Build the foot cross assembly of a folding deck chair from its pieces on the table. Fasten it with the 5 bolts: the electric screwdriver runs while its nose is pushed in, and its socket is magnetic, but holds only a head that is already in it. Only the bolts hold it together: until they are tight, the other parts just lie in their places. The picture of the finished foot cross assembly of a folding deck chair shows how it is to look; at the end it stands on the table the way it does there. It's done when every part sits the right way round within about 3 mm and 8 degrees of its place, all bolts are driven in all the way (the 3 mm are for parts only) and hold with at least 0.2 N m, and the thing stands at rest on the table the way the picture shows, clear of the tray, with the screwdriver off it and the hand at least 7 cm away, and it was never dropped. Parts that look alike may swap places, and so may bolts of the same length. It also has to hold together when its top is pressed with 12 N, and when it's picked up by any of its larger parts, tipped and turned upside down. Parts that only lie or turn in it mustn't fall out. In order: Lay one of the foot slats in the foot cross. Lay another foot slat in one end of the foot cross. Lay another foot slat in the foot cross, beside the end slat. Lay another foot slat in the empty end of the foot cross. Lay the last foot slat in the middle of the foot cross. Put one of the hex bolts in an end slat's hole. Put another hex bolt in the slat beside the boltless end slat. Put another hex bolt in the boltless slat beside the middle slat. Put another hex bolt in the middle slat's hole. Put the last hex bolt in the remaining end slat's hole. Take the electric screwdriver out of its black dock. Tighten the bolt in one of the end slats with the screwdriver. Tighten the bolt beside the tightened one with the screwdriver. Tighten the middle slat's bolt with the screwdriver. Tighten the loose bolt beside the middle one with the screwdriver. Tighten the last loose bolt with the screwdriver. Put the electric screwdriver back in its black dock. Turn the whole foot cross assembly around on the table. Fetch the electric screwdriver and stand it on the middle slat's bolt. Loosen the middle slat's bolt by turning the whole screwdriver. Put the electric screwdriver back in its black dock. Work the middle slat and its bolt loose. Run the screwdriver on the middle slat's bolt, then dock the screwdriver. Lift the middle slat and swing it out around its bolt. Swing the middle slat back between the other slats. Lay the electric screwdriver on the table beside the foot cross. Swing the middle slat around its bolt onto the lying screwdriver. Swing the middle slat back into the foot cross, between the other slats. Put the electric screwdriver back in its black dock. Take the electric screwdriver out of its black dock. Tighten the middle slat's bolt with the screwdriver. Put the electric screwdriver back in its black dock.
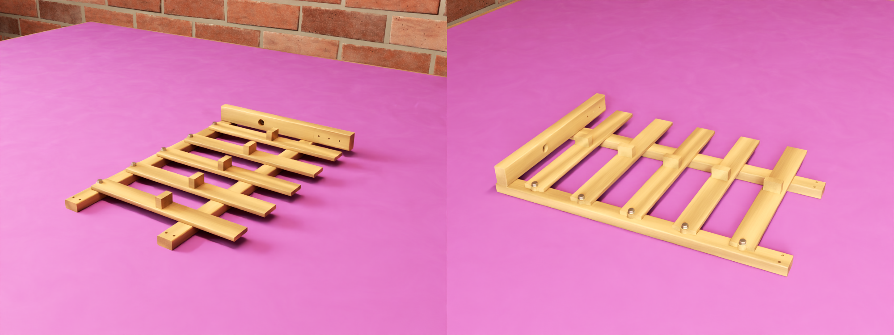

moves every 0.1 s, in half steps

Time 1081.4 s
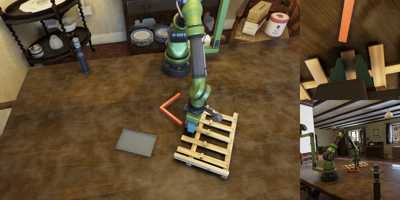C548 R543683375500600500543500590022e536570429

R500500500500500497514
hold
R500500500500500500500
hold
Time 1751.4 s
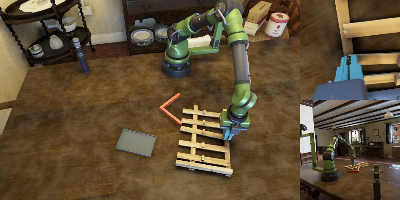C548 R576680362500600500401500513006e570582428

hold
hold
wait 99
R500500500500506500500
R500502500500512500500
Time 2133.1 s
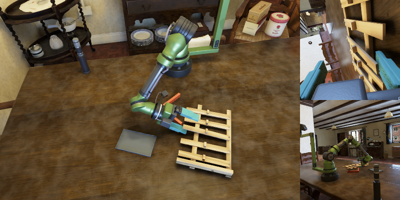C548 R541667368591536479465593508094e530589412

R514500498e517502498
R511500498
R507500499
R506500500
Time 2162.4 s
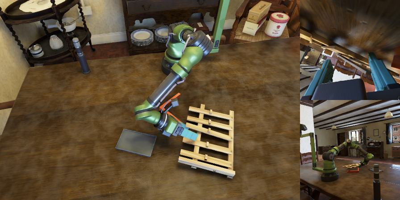C548 R541676364583556495472549582068e544600406

hold
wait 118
R500500500503500500500
R500502500507500499500
R500504500509500497500
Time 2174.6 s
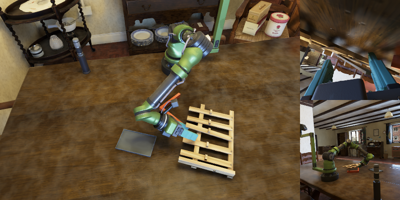C548 R541676364583555497472547584068e544601406

R500504500510500496500
R501502501511500498500e497514494
R501502501511500498500
R501502501511500498500
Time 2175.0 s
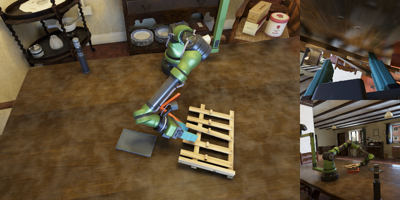C548 R541677364584554501473541587068e543603405

R500502500513500496500
R500502500513500496500
R499502501510502496500
R500502500509502497500
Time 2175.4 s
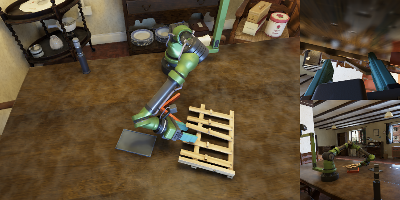C548 R541677365586551505474534591068e541605404

R500502500507500499500
hold
R500500500
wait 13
R500500500501500499500
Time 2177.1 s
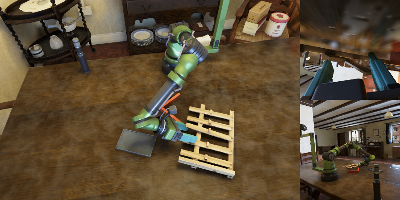C548 R541677365586551507475531592068e540606404

R501502501504500499500
R501502501504500499500
R500500500504500499500
R500500500506500497500
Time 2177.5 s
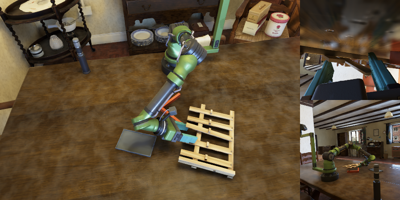C548 R541677365587549509475528593068e539607404

R500502500506500497500
R500502500504500499500
R501502501506500500500
R501502501506500500500
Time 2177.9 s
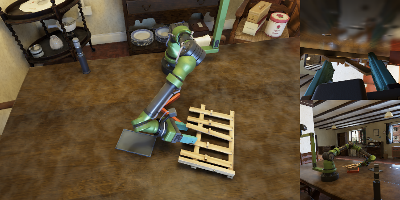C548 R541678365587548510475525594068e538607403

R499502501504500499500
hold
hold
hold
hold
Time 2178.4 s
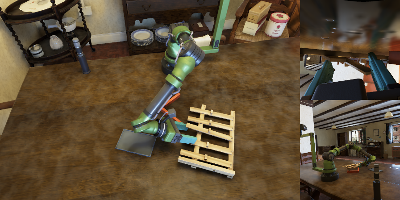C548 R541678365587547511475524594068e538608403

hold
hold
hold
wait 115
R500498500503500500500
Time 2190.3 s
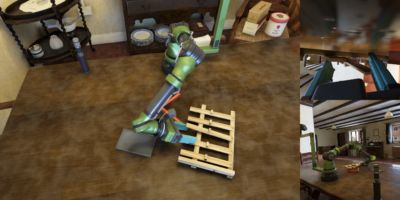C548 R541678365587547511475524594068e538608403

hold
R500500500504500499500
R501502501507500499500
R501502501507500499500
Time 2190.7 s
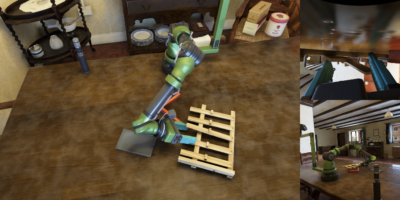C548 R541678365588546512475521595068e537608403

R500500500506500497500
R500500500506500497500
R500502500506500500500
R500502500506500500500
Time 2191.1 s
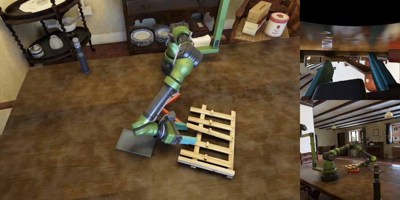C548 R541678365588545514475518595068e536609403

R500500500507500499500e489498500
hold
R500498500504500499500
hold
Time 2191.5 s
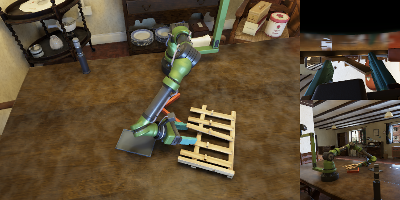C548 R541678365589544516476515596068e534609403

hold
hold
hold
hold
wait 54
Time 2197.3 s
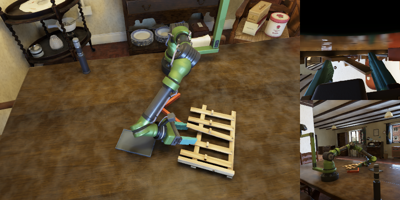C548 R541678365589543516476515596068e534609403

hold
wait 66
R501500501503500500500
R500500503504500499500
R499500501504500499500
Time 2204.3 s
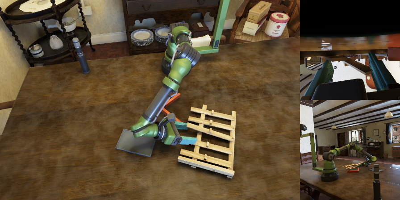C548 R541678365589543517476513596068e534610403

R500500500504500499500
R500500500504500499500
R499500501506500500500
R499500501507500499500
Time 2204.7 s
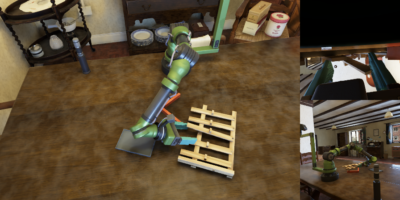C548 R541678365589542518476511596068e533610403

Re486496502
R501498501504500499500
R501498501506500500500
hold
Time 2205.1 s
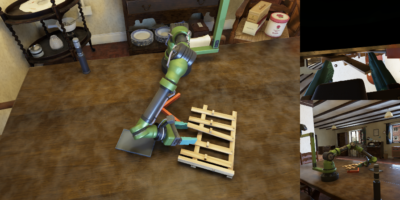C548 R541678365590540519476509597068e531610403

hold
hold
hold
hold
hold
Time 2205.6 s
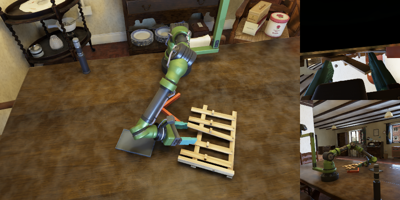C548 R541678366590540519476508597068e531610403

hold
hold
hold
hold
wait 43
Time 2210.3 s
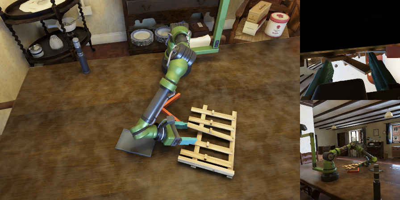C548 R541678366590540519476508597068e531610403

hold
hold
hold
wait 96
R500500500501500499500
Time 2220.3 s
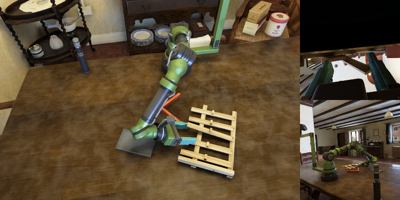C548 R541678366590540519476508597068e531610403

R500502500504500499500
R499502499504500499500
R500502500506500500500
R500502500507502499500
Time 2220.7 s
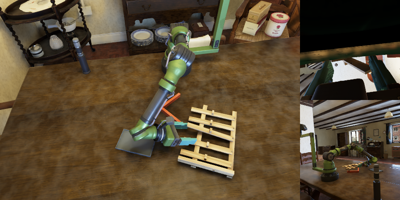C548 R541678365590539520476506597068e529611403

R501502501507500499500
R501502501507500499500
Re490500501
R501502501506500500500
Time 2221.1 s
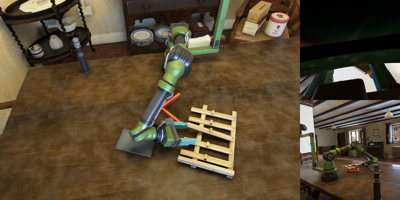C548 R541677365591536521476504597068e528611403

R501502501508500500500e487500501
hold
R500504500
hold
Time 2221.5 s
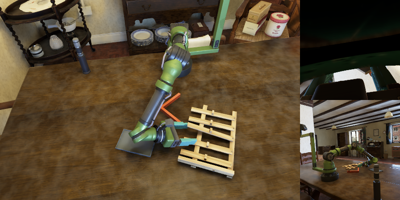C548 R541677365591535522476502597068e526611403

R501504501
hold
hold
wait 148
R501504501504500502500
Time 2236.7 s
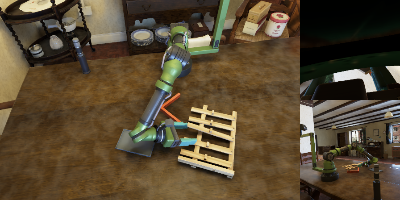C548 R541677365591535522476502597068e526611403

R501504501507500502500
hold
R500504503507500502500
R500504503508500503500
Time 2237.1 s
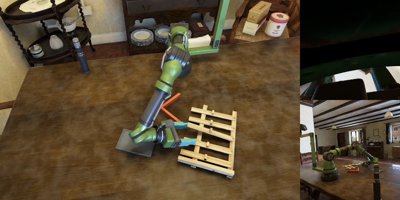C548 R541677365591534523476499597068e525611403

R499504501508500503500
R499504501508500503500e493502501
R500504503508500503500
R500504503508500503500
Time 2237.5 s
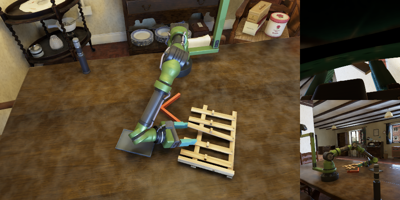C548 R541677365591534524476496597068e524611403

R500504500508500503500
R500504500508500503500
R500504503508500503500
R500506503507500502500
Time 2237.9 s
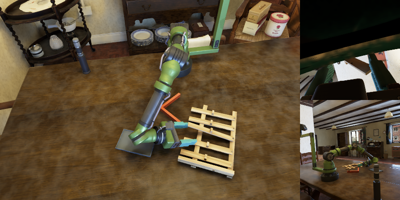C548 R541676365591534525477492597068e524612403

R500506503507500502500
hold
hold
hold
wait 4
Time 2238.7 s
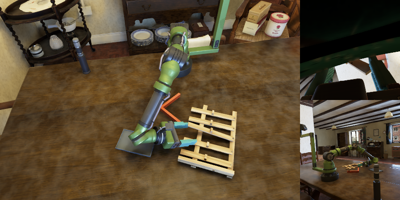C548 R541676364591533525477491597068e523612403

hold
hold
hold
hold
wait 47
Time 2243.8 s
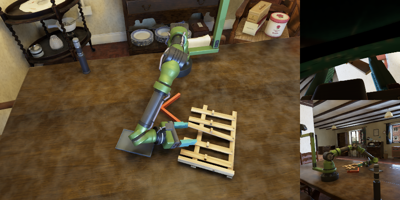C548 R541676364591533525477491597068e523612403

hold
hold
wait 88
R500506503507498504500
hold
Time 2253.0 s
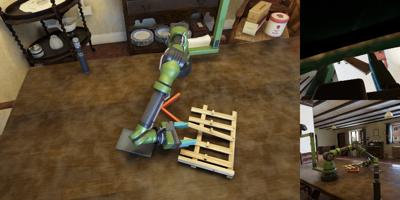C548 R541676364591533526476490597067e523612403

R500506503508498506500
hold
R500506503508500506500e496500501
R500506503510500505500
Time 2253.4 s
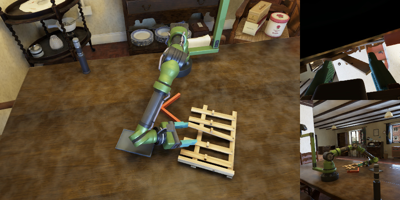C548 R541676364590534527476488596068e523612403

R500506503510498505500
R500506503510498507500e496502501
R500506503510500507500
R500506503510500505500
